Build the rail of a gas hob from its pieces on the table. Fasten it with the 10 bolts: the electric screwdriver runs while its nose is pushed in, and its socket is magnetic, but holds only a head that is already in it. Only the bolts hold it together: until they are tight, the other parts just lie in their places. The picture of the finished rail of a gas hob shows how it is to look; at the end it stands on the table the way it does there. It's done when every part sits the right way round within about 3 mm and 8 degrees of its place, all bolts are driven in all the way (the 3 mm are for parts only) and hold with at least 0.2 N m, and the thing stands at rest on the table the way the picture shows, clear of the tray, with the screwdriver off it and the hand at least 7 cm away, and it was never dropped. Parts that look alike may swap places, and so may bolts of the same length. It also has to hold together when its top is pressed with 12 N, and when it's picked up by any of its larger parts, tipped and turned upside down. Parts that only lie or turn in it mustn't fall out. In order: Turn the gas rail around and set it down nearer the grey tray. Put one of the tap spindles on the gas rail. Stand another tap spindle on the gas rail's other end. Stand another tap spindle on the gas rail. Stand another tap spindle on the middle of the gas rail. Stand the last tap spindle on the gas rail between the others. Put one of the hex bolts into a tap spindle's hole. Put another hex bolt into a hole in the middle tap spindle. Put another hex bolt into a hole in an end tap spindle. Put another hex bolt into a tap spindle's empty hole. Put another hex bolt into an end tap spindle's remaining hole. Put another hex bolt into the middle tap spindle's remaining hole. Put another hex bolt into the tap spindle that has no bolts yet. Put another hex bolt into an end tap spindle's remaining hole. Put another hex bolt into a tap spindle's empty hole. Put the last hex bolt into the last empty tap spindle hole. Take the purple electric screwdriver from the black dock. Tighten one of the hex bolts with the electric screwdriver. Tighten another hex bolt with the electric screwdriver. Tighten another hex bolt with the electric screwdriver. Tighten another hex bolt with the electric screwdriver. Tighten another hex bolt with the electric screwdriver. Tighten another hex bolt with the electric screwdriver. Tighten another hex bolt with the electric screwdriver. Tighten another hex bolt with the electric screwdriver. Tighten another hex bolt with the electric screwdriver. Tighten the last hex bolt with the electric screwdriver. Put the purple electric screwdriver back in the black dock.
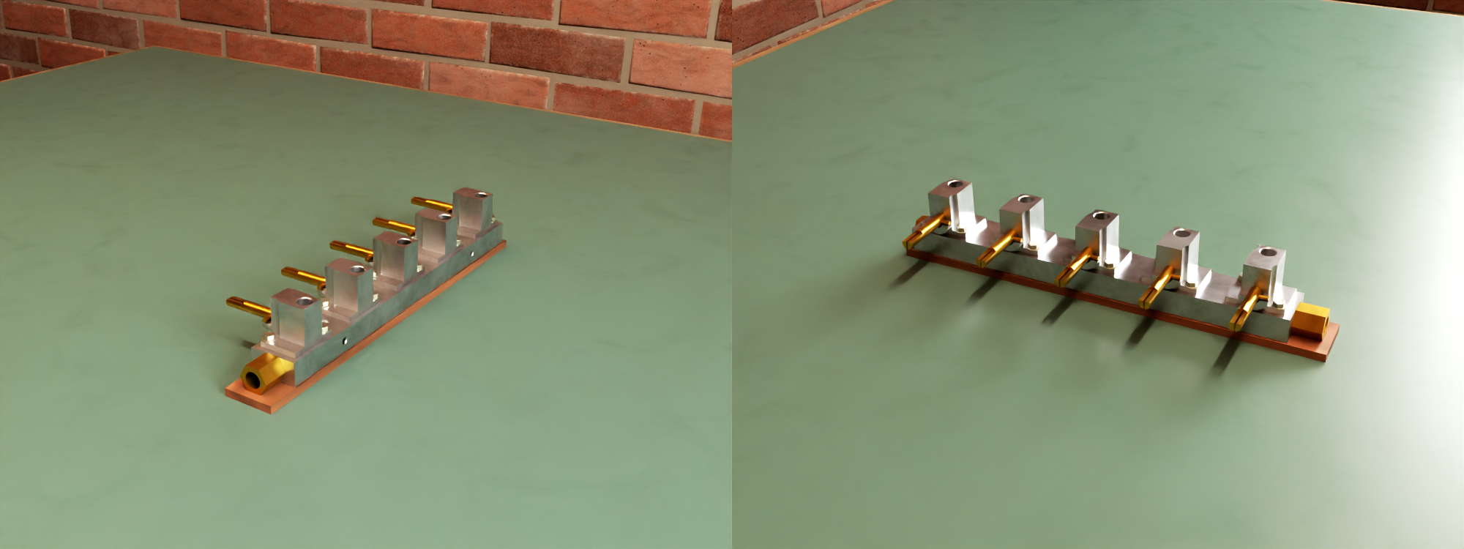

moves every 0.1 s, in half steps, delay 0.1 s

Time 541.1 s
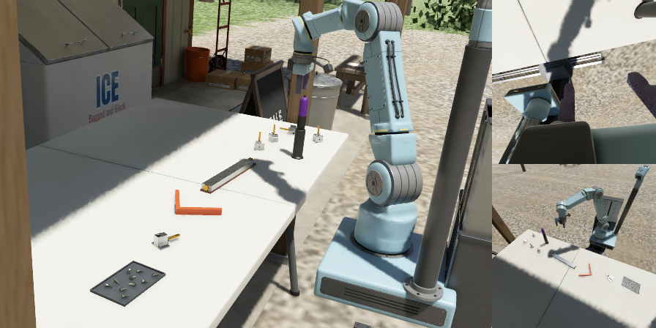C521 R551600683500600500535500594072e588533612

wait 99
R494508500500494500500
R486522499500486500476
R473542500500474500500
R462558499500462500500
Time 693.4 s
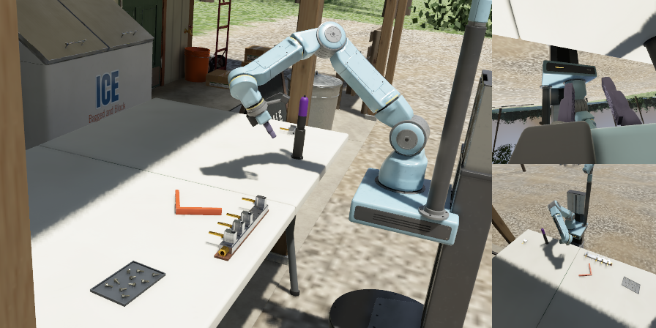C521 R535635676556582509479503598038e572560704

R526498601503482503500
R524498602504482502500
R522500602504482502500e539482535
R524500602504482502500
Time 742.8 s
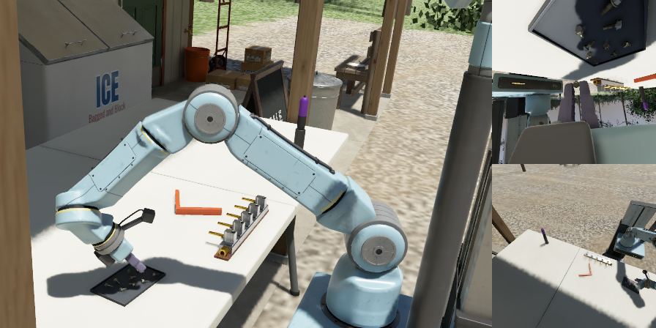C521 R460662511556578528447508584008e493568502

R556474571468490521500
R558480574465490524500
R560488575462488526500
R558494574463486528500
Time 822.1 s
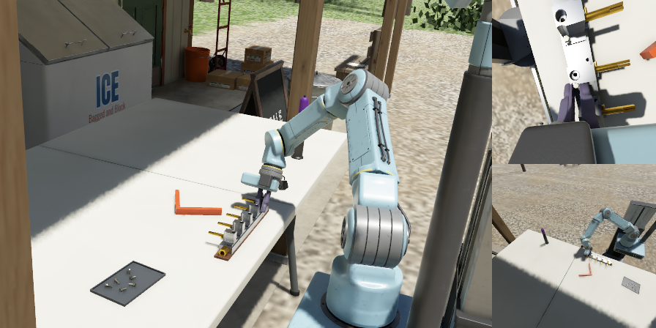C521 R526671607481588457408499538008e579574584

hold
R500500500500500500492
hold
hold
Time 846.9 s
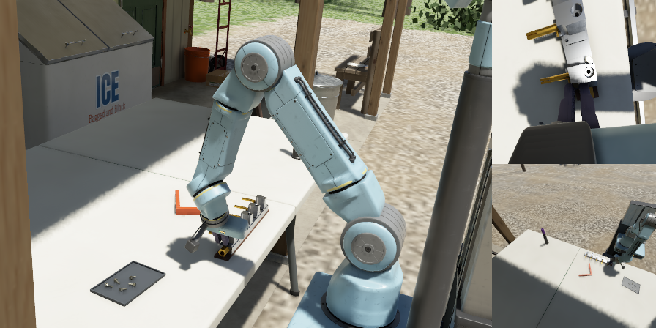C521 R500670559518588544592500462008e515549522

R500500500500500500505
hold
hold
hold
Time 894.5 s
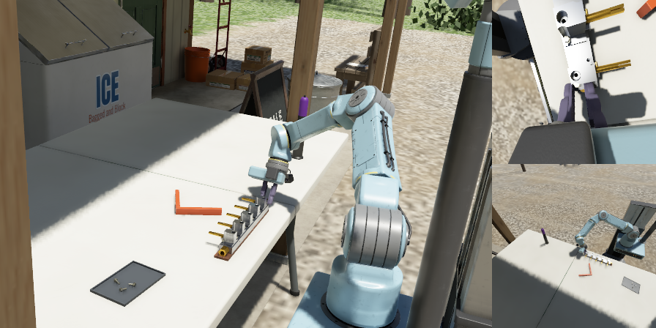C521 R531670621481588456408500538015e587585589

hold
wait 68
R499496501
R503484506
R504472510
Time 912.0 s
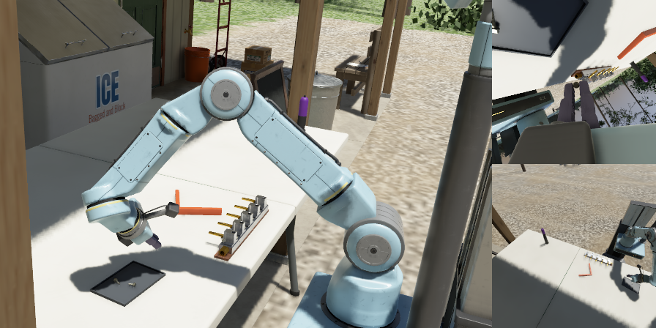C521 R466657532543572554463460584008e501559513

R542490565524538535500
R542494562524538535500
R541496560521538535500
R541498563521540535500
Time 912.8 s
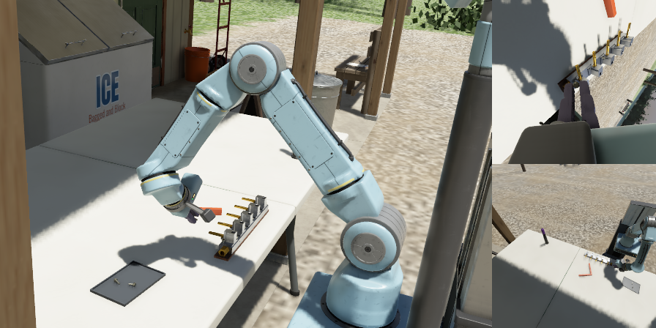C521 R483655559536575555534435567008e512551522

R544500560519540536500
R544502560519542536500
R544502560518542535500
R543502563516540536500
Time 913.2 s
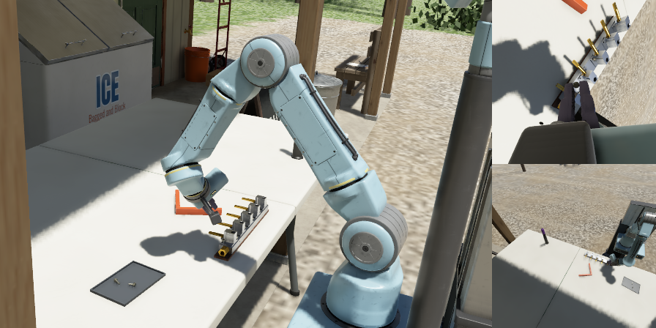C521 R493655572532577555569441542008e518548526

R543504566516540536500
R545504568516542536500e524498532
R546506569515542535500
R549508572515538535500
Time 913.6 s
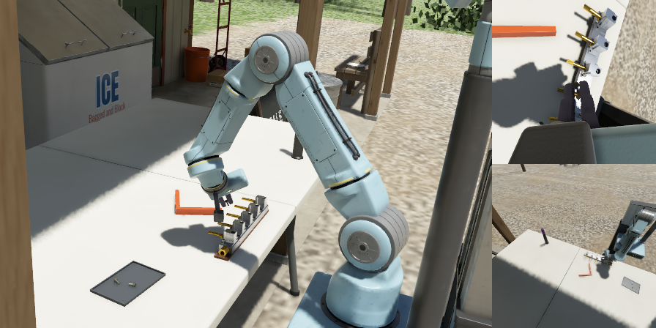C521 R502656586529578555591459510008e523547532

R548510575514538533500
R550512576512536532500
R548516575511534530500
R543520566510530526500
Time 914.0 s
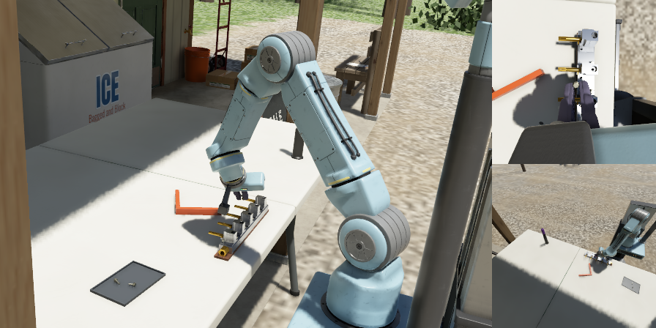C521 R513658602525579556597484480008e526548540

R534522553507524520500
R521526532505514512500
R512528516503506506500
R504524507e495516518
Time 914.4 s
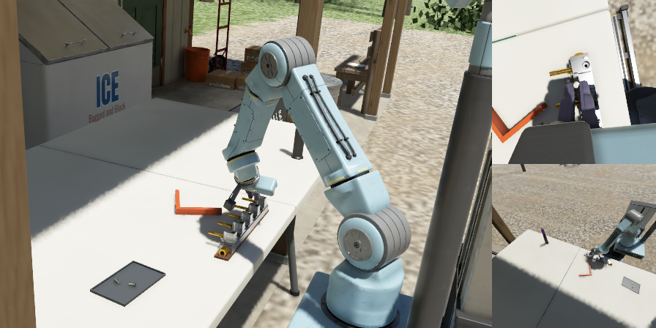C521 R520663614523580556593500463008e527552547

R501520504
R500514506
R498508504
hold
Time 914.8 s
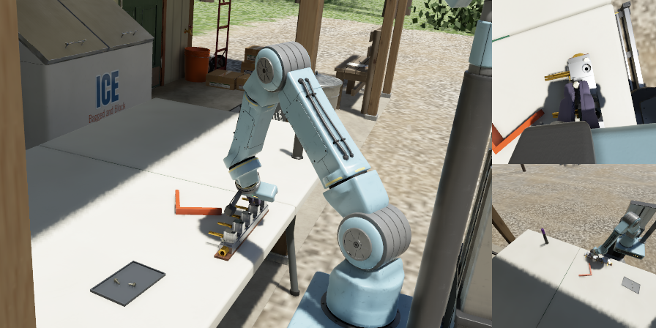C521 R521668615522580556593501462008e526555550

R500500500
hold
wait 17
R500502500499500499500
R501504501497500494500
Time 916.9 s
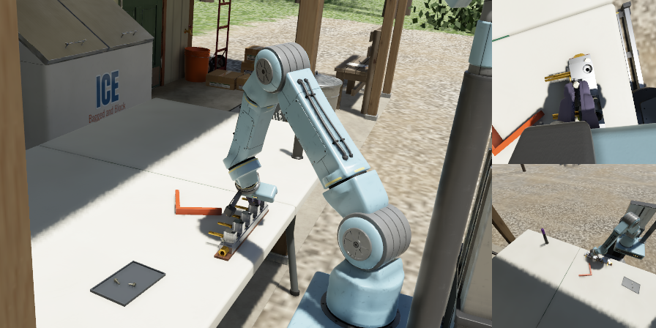C521 R521668615522580556593501462008e525556551

R501506501497500494500
R500508500
R500506500
R500504500
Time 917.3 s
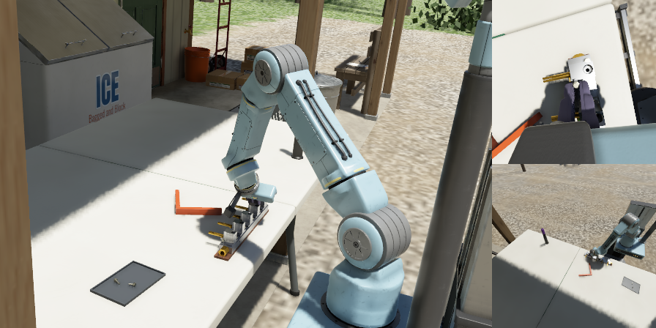C521 R521669615525580555592498462008e525557551

hold
hold
hold
hold
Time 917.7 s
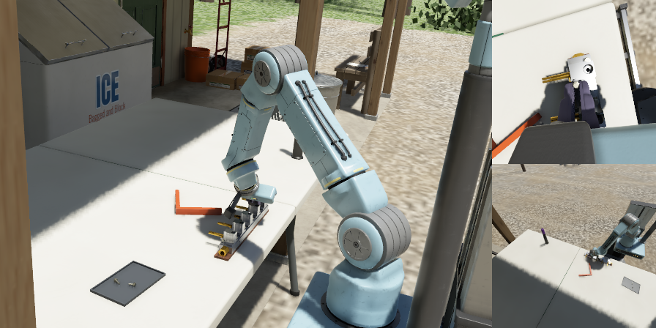C521 R521669615525580555592498462008e524557552

hold
hold
hold
hold
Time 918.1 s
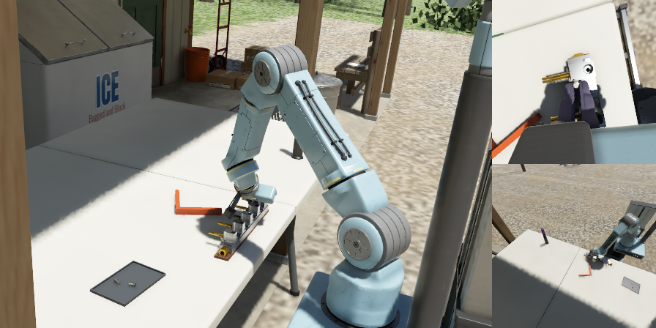C521 R521669615525580555592498462008e524557552

hold
hold
hold
hold
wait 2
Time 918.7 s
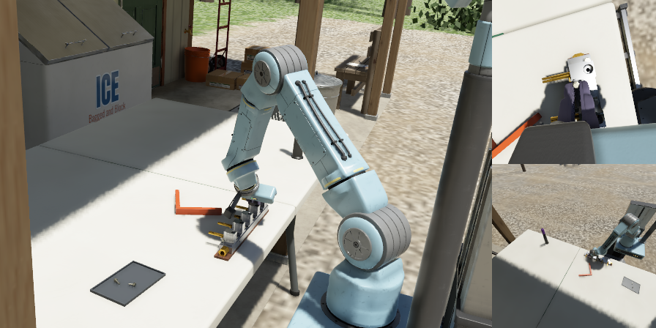C521 R521669615525580555592498462008e524557552

R501504501492502500500
R501508501482502500500
R501508501484500501500
hold
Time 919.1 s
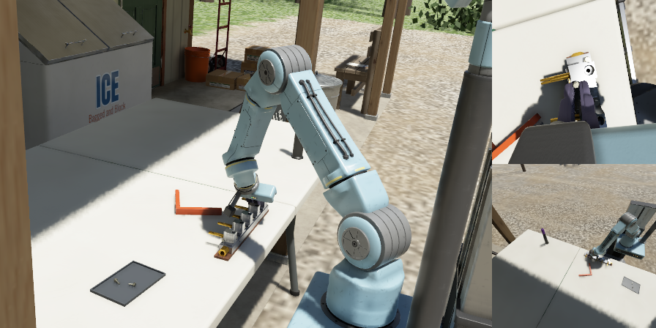C521 R521670616525584548592495461008e527557554

R500500500
R500500500500500500514
hold
R500500500500500500505
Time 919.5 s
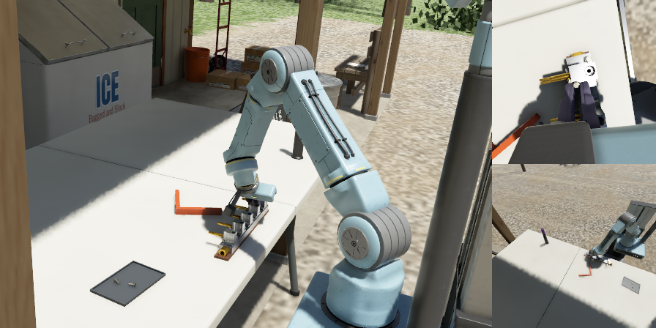C521 R521671616525585547592494462015e528557555

hold
hold
hold
hold
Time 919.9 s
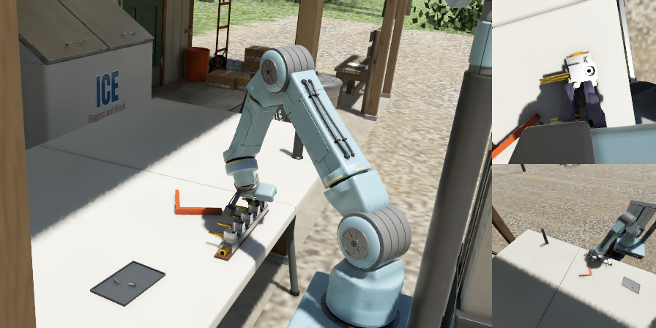C521 R521671616525585547592494462014e528557555

R499500501
R496500501
R496500501
hold
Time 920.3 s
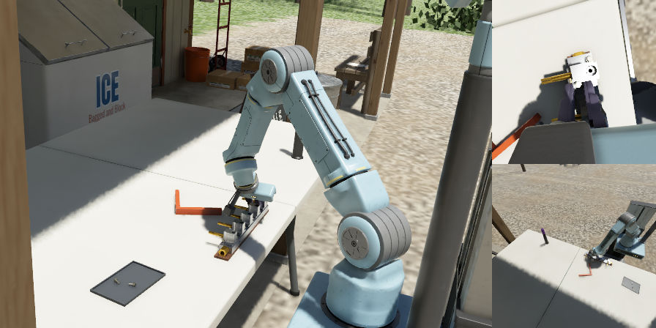C521 R520671616525585547592494462014e528557555

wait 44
R499496499
R497484494
R495474488
R492466485
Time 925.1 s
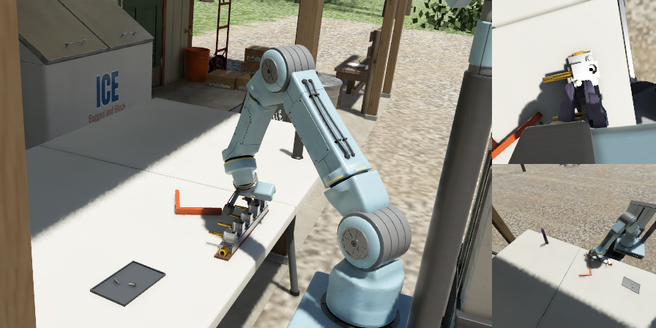C521 R520668615525585547592494462014e529555554

R488462481497498500500
R479460471492496497500
R468464459485492489500
R452474441478486485500
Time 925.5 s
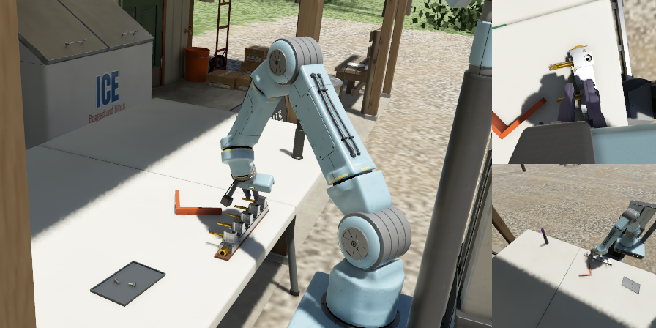C521 R517661611525586545593492463014e532551550

R442486426471482483500
R438492419467480481500
R436498417464480481500e483512502
R436502417464480484500
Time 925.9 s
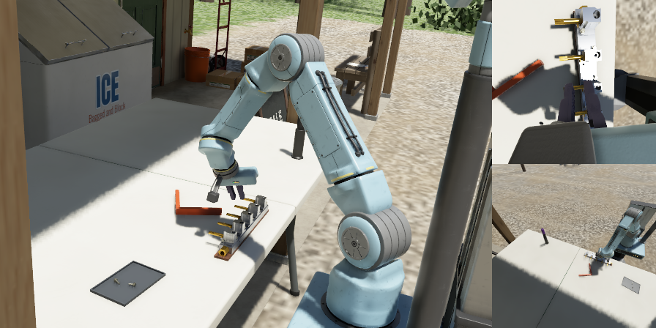C521 R506657596531590531594475479014e531549547

R435504416464478484500
R434502414464478487500
R435502416462480488500
R436500417462480488500e464532508
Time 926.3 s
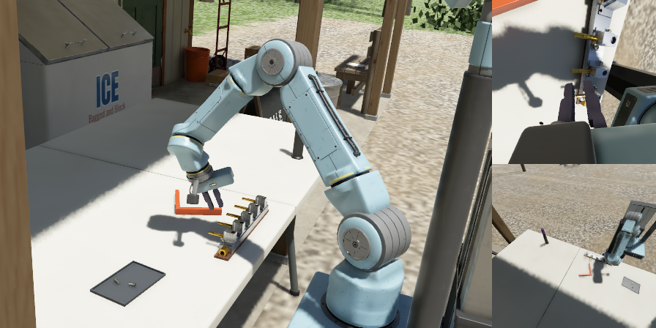C521 R492657577538591513592461502014e525553547

R434502417464478490500
R434502417462478491500
R435504416461480492500
R434504414461480495500
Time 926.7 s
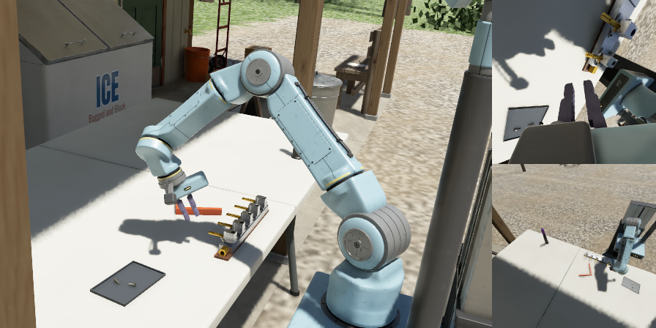C521 R478657559545589494586458528014e516561548

R435502416461480495500e455552503
R435502416461482495500
R435502416460482498500
R434502414460482501500
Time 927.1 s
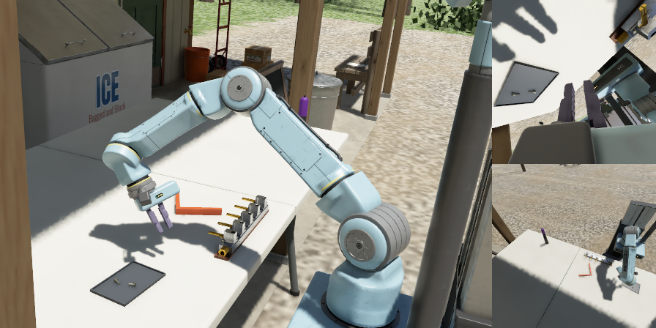C521 R463657541551582475579466552014e506572547

R434504417457482501500
R436514420457484501500
R444526429462486502500e453586486
R462540448470490503500
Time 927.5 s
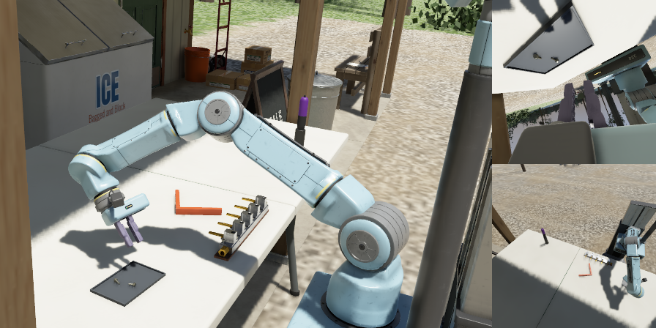C521 R449659523556572459571485569014e494586543

R479550471477494502500
R490544482486496502500
R495534491493498501500
R497524497
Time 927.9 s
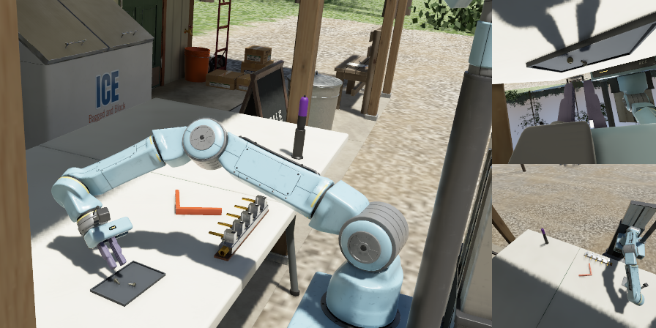C521 R443668515558565450566499575014e488601542

R497520500
R500516500
R501510499
hold
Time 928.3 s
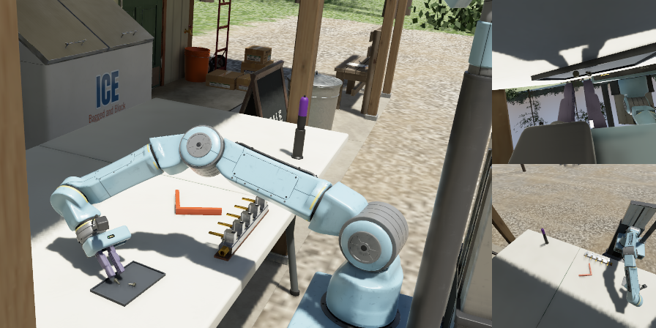C521 R443672514558564449566500575014e487604541

hold
hold
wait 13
R500504500
R499512499
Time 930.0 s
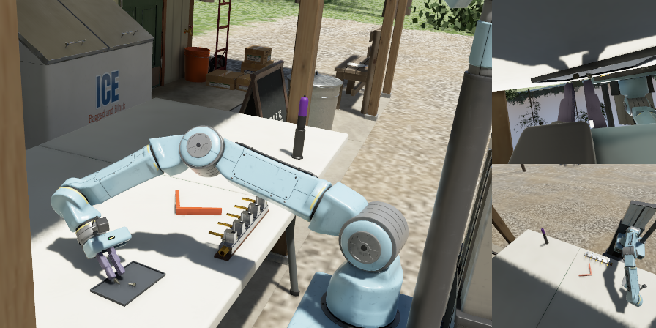C521 R443673514558564449566500575014e487604541

R499516499500502500500
R501512501
R503506503
hold
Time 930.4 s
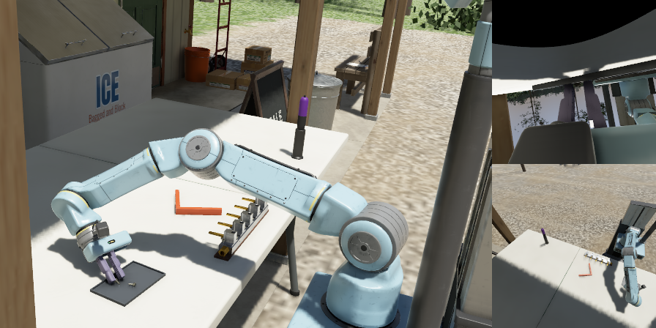C521 R443675514557564449567500574014e487606542

R500502500500500500486
hold
hold
hold
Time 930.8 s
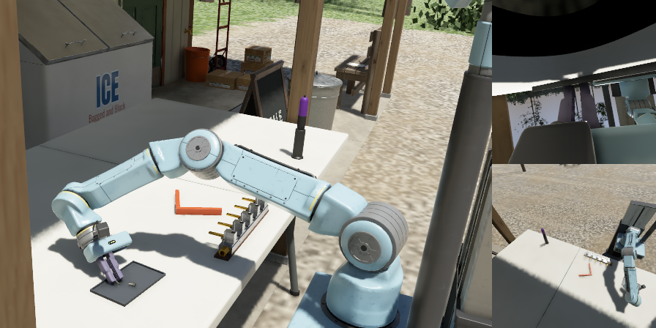C521 R443675514557564449567500574009e487606542

hold
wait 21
R500498500
R501484501
R505466506503500500500
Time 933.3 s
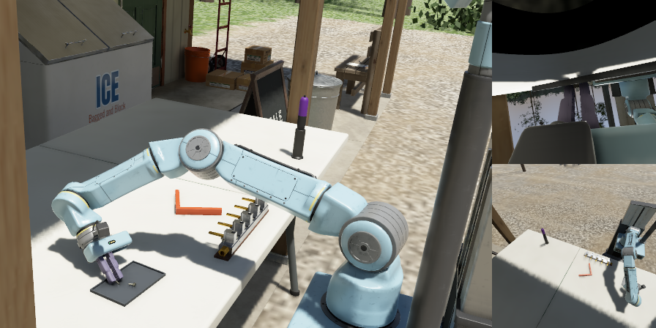C521 R443675514557564449567500574008e487606542

R515452516510504499500
R527446527518506500500
R539446537526510499500
R547448544531512499500e547412514
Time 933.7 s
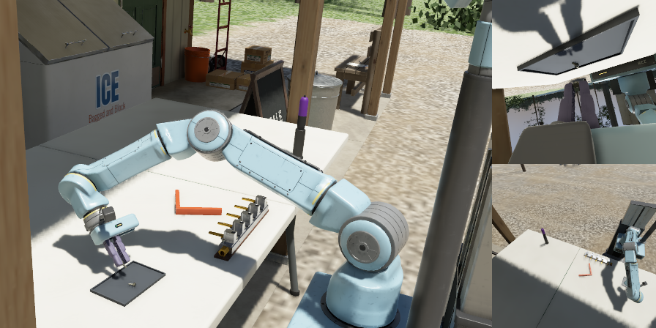C521 R449663520555570455570490571008e493590544

R554456548540514499500
R558462553545518500500
R558474553547520501500
R558484553549522504500e550422487
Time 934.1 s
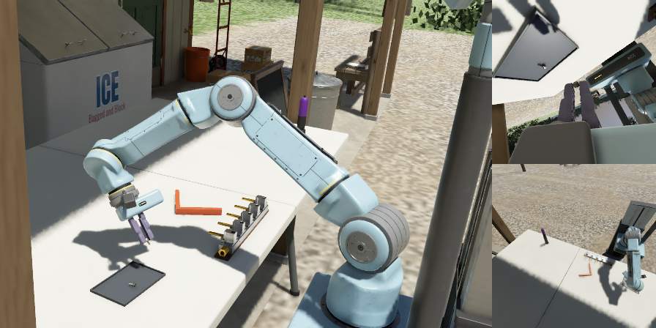C521 R459656529551581470577473557008e502575544

R555492550549524507500
R554496551549524507500
R552500552548526508500
R554500551548526511500
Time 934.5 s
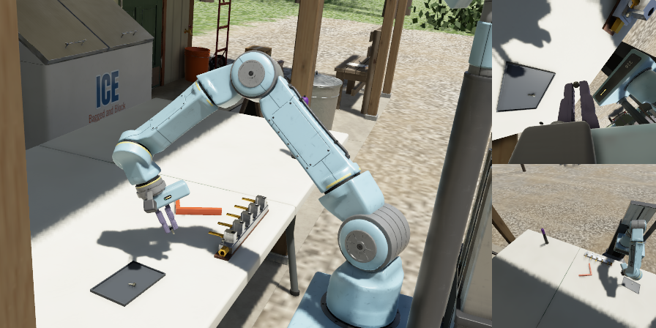C521 R473655542542591495588460526008e514557539

R553500550546526515500
R553498550546526515500
R555500552546528518500
R555504552544526519500e527468473
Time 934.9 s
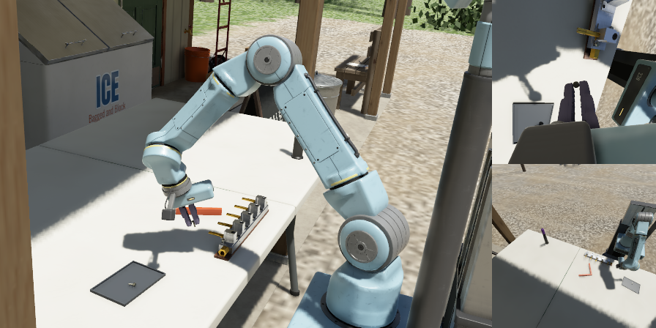C521 R483655551534593517594466498008e520549533

R557508554543526521500
R558512555541526522500
R558516553536522522500
R554520551532518520500
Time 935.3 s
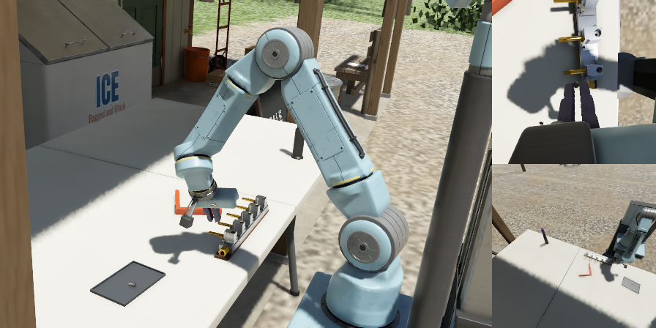C521 R495657563525588540595486472008e524544528

R544522543523514517500
R532524530516510512500
R519526518510506508500
R509528510
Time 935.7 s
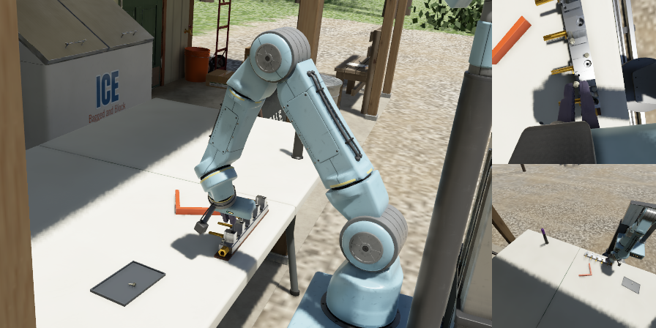C521 R504662572519584551593502463008e522544525

R504524507
R501518504
R500512503
R500508503
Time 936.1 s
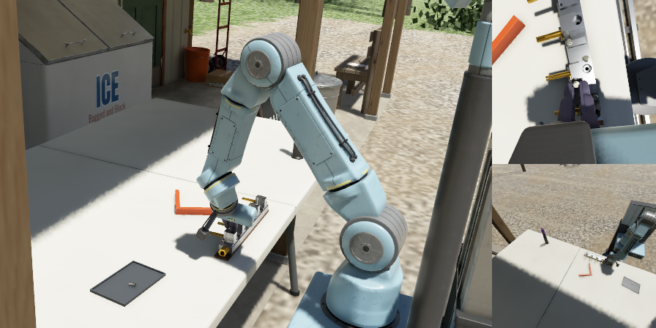C521 R505667573519584551593503463008e518548526

R501506501
hold
R500500500
hold
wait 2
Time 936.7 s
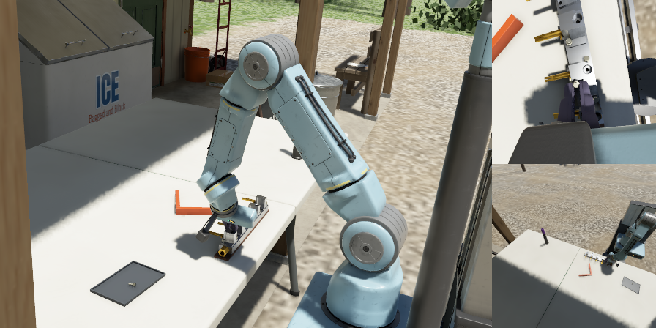C521 R505668573519584551593503463008e517549527

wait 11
R500504500
R500508500
R500508500
R500504500
hold
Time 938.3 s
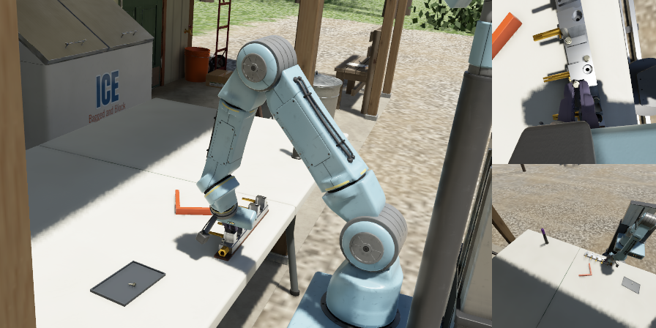C521 R505669573519584551593502463008e516550527

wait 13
R500502500
R501506501492502500500
R501510501482502498500
R501508501483500499500
